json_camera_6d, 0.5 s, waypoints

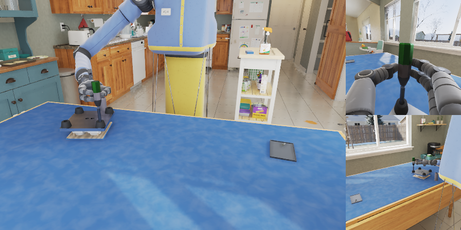R -327 -88 1053, 47 33 -82, -88 17 -44, 25, tips 0 -22 174, 15 26 179, -15 26 178. Base. Camera 522, 0 -93 -38
{"arm": {"position": [-0.327, -0.088, 1.053], "rotation": [0.006, -0.929, -0.369, -0.881, 0.170, -0.442], "gripper": 0.025, "thumb": [0.000, -0.022, 0.174], "index": [0.015, 0.026, 0.179], "middle": [-0.015, 0.026, 0.178]}, "base": [0.000, 0.000, 0.000]}

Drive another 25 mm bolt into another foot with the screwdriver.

{"arm": {"position": [-0.326, -0.084, 1.055], "rotation": [0.005, -0.927, -0.375, -0.880, 0.174, -0.441], "gripper": 0.011, "thumb": [0.000, 0.006, 0.160], "index": [0.015, 0.000, 0.169], "middle": [-0.015, 0.002, 0.170]}, "base": [0.000, -0.001, 0.000]}
